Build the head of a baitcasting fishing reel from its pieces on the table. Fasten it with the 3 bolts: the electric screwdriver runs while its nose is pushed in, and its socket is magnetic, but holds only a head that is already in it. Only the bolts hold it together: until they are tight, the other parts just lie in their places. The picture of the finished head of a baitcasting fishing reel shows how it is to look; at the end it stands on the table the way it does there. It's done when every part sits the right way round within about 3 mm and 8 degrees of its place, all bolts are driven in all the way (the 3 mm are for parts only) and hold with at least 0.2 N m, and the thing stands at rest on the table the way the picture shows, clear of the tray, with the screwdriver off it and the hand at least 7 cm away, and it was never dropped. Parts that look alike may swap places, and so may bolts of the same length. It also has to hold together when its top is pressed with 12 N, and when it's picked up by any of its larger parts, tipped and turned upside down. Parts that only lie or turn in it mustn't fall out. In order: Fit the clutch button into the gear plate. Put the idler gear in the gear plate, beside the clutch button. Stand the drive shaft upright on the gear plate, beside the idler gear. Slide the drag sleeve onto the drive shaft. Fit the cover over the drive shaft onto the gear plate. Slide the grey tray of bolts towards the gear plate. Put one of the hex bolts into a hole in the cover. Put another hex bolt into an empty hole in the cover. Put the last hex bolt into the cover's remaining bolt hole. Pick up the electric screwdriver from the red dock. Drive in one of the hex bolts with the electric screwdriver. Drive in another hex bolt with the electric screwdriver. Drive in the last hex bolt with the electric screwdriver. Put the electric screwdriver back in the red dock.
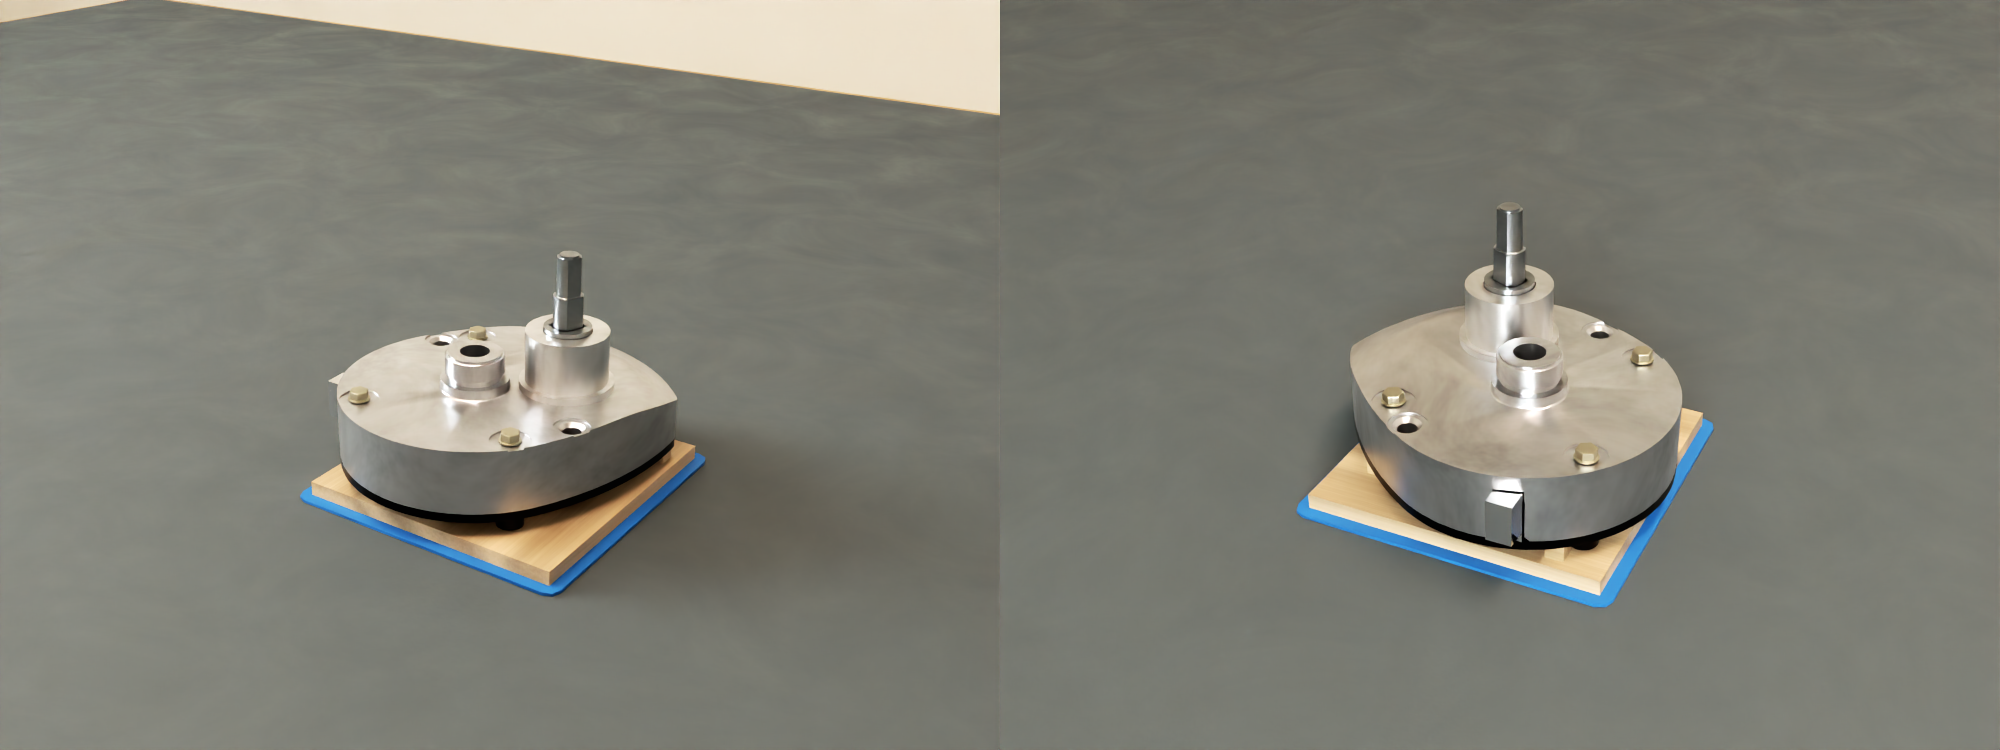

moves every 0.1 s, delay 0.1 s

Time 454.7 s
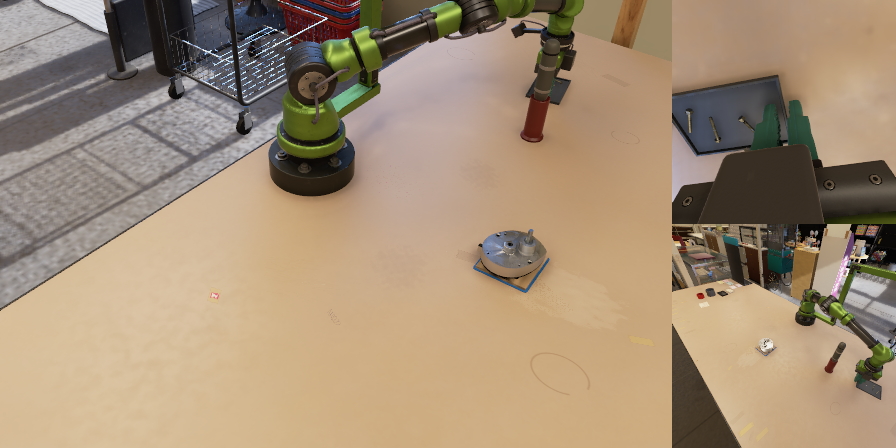C542 R619709592499600500455500411005e562633543

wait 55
R500500500
R499500499
R497500499
R493500497
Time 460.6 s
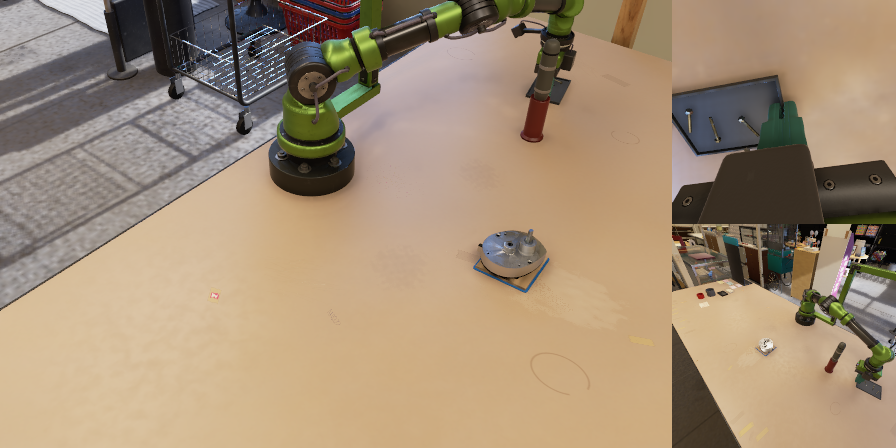C542 R619709592500600501454500411003e562633542

R489500495
R485500493
R482500492
R479500491e497486484
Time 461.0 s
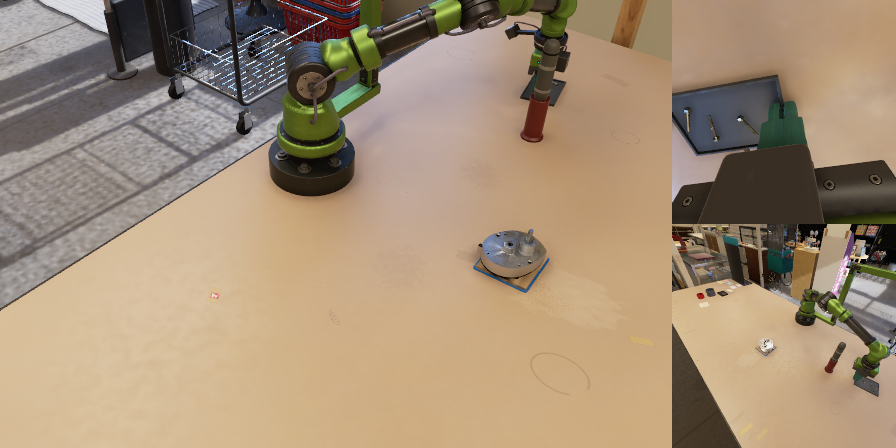C542 R615709590501600501454501411003e561629539

R476500490
R474500488499500501500
R471499488499502501500
R467499487499504501500
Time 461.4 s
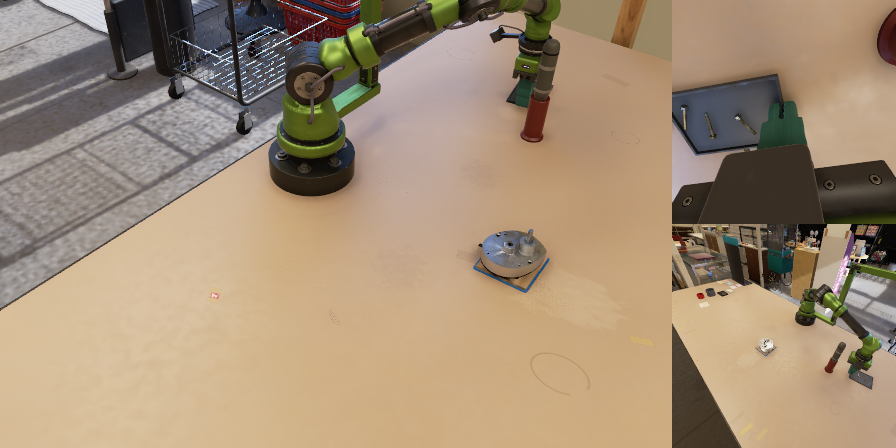C542 R605709586501600501453501412003e559622532

R465499486500507501500e489481481
R464499484500508501500
R463500483499509501500
R462497482500510501500
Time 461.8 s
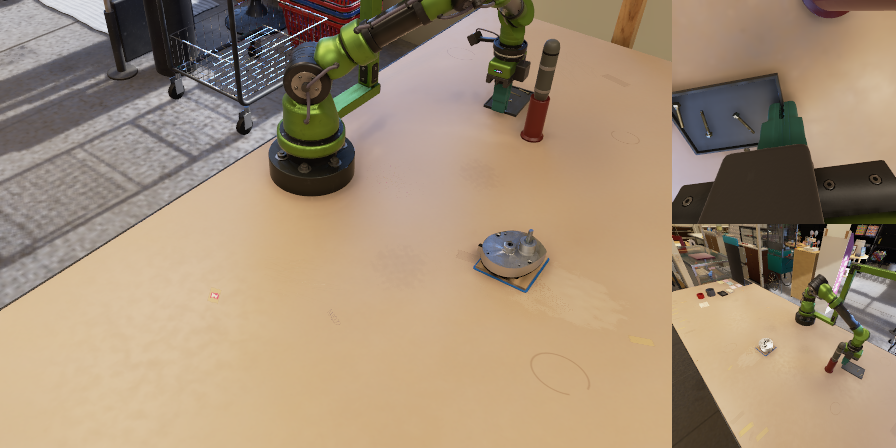C542 R591709580501600501443501418003e554613524

R461498478499511502500
R464500477499511501500e483483486
R466504476499511501500
R503500502500499500500
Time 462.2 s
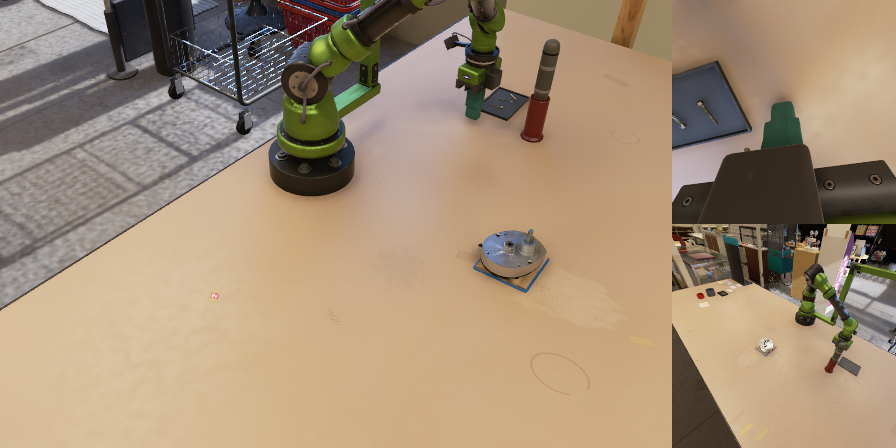C542 R574709571501600501431501428000e546604518

hold
hold
hold
hold
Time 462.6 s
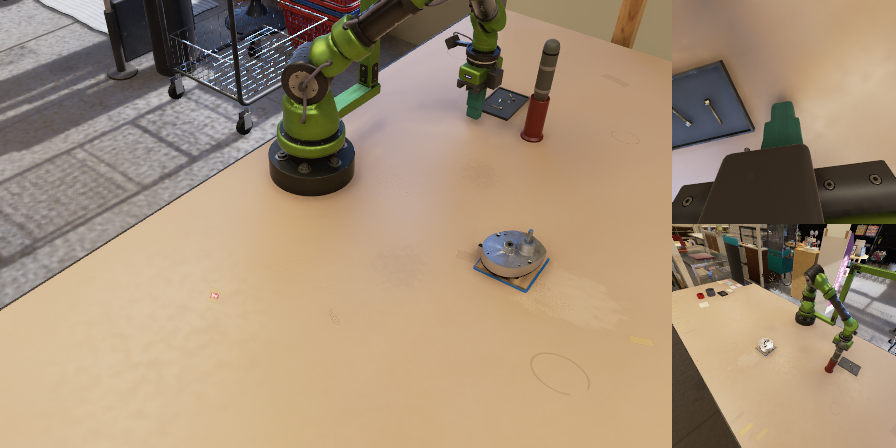C542 R577709573501600501433501426000e547604518

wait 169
R500498500500499500540
R501489501500497500540
R503480503500493500540
R506477506500483500540
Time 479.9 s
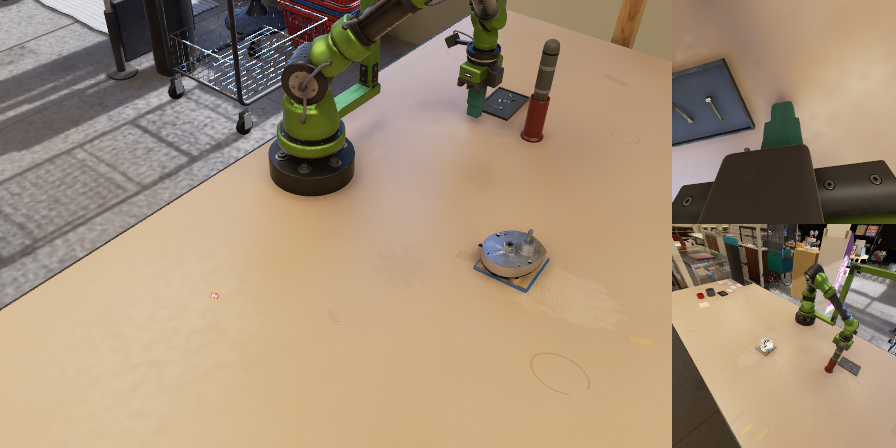C542 R577706573501600501435501424000e546603518

R509478508500472500540
R510478509500465500540
R512478510500463500540e504505499
R514479511499462500540
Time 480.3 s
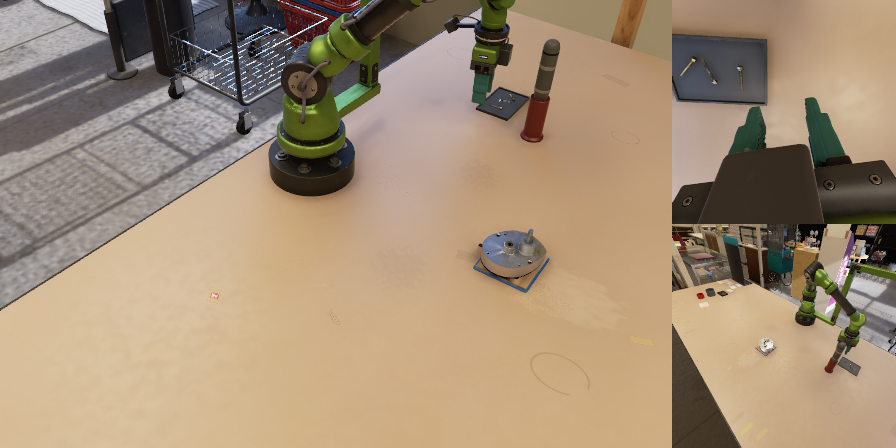C542 R581696576501600501467501405049e544602517

R516484512499461500527
R518494515500461500500
R519504516500462500500
R517512514500463500500e518521510
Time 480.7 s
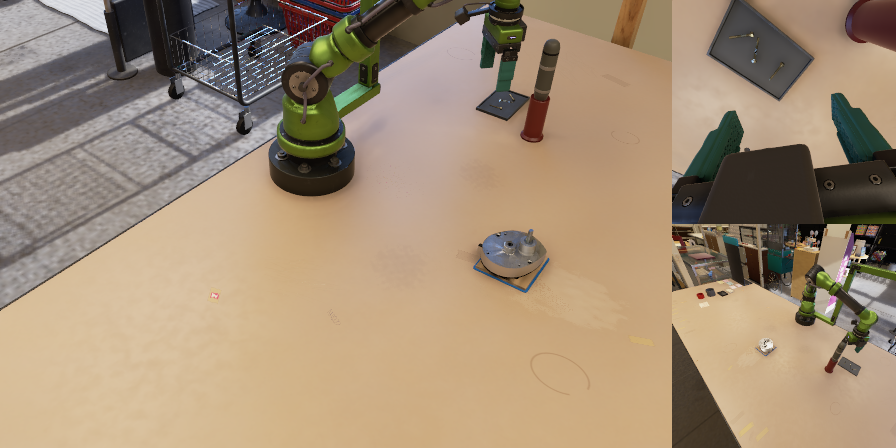C542 R588690582500600500525500403090e548606520

R514517511500465500500
R511518508500470499500
R509516506500476499500
R507516505500485500500
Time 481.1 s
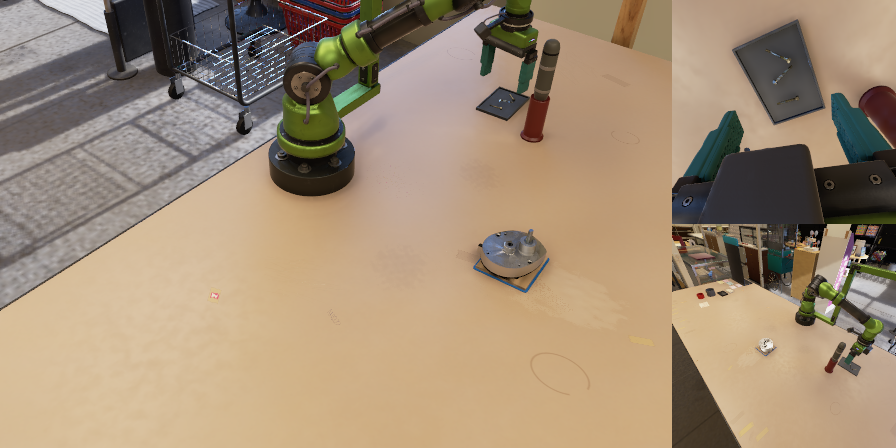C542 R594696587500600500570500429090e555614524

R505515504500492500500
R502509502
hold
hold
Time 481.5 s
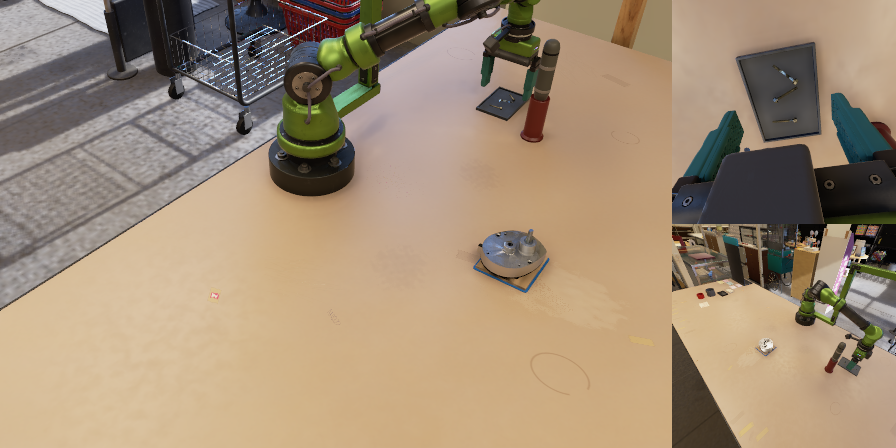C542 R596702588500600500580500441090e557618526

hold
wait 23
R500506500
R499515499
R498519499
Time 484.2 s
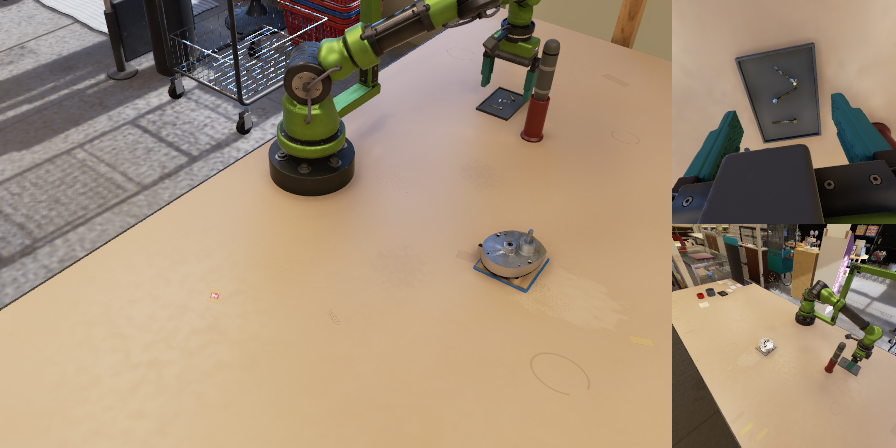C542 R596703588500600500580500440090e558619526

R499517500e505510499
R501510500
hold
hold
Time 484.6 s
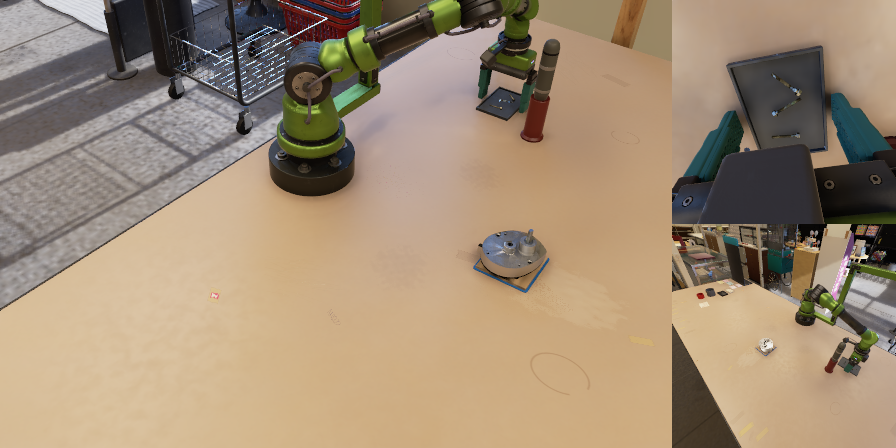C542 R596710588500600500580500440090e560622526

R500500500500500500460
R500500500500500500460
R500500500500500500460
hold
R499500500500500500490
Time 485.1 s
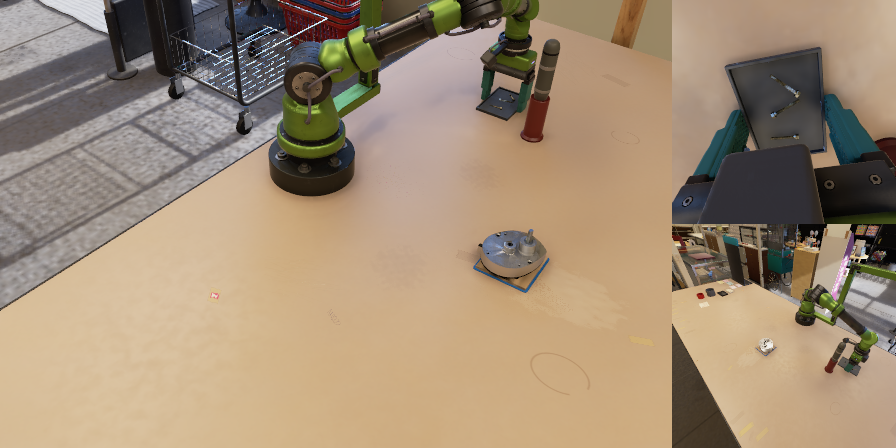C542 R596710588500600500580500440078e560623526

R500500500500500500490
R500500500500500500490
hold
hold
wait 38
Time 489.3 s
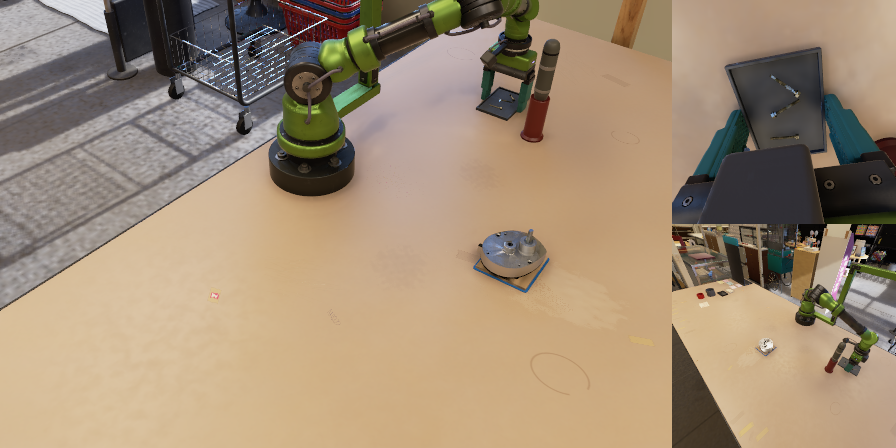C542 R596710588500600500580500440078e560622526

hold
hold
hold
hold
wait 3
